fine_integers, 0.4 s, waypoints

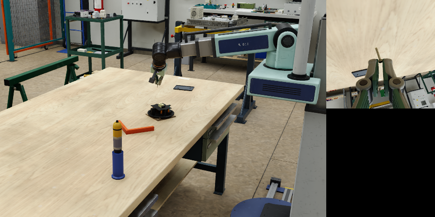R 646 32 902, 26 -54 -80, 96 17 20, 5. Base. Camera -200 1900 1488, 38 -86 -34, -91 -41 2
64624,3194,90157,16871,18777,-3175,547,0,0,0

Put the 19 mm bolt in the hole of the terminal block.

65314,-83,90287,22479,15263,-3745,0,1,2,0
